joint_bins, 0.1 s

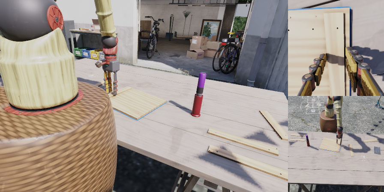R joints -19 28 36 92 0 23 30, 537 179 42, 0 0 -100, 19 98 0, 41. Torso joints 255. Base. Camera -223 -411 437, 82 41 -41, 46 -89 4

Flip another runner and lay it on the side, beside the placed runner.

128 126 127 129 128 130 128 80 128 128 128 128
